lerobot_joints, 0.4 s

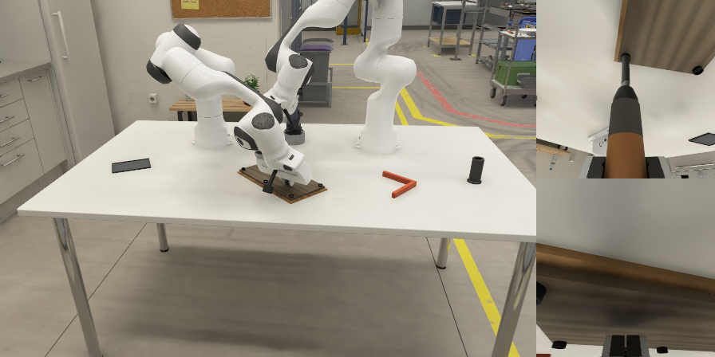R joints -17 62 55 108 -33 50 -98, 497 25 797, -39 23 -89, -50 -87 0, 2. L joints 35 2 25 145 54 31 -111, 271 -65 929, -27 -39 -88, 82 -57 1, 30. Camera 1842 161 1439, -90 -14 -42, -14 99 -3
{"right_j1.pos": -16.6, "right_j2.pos": 61.8, "right_j3.pos": 55.3, "right_j4.pos": 108.0, "right_j5.pos": -32.8, "right_j6.pos": 49.7, "right_j7.pos": -97.9, "right_grip.pos": 2, "left_j1.pos": 35.4, "left_j2.pos": 2.3, "left_j3.pos": 25.0, "left_j4.pos": 145.5, "left_j5.pos": 53.9, "left_j6.pos": 30.8, "left_j7.pos": -111.5, "left_grip.pos": 38}

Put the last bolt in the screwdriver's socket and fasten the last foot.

{"right_j1.pos": -16.3, "right_j2.pos": 62.2, "right_j3.pos": 54.8, "right_j4.pos": 107.8, "right_j5.pos": -33.0, "right_j6.pos": 49.3, "right_j7.pos": -98.0, "right_grip.pos": 0, "left_j1.pos": 35.4, "left_j2.pos": 3.0, "left_j3.pos": 25.1, "left_j4.pos": 145.5, "left_j5.pos": 54.5, "left_j6.pos": 30.0, "left_j7.pos": -112.1, "left_grip.pos": 0}
